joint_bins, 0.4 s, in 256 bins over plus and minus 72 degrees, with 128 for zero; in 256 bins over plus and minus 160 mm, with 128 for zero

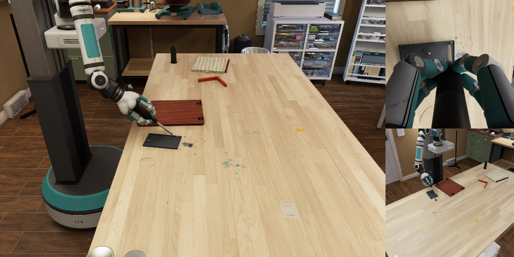R joints 63 58 98 83 45 -78, 480 -429 871, 72 13 -68, 42 -87 27, 26, tips 0 -19 146, 18 -6 145, 12 17 146, -14 19 146, -20 -6 146. Torso joints 775. Base. Camera 683 -1569 1505, -2 86 -52, 100 2 0

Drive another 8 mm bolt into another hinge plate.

140 148 119 140 155 145 18 128 127 128 128 128 128 128 128 128 128 128 128 128 128 128 128 128 128 128
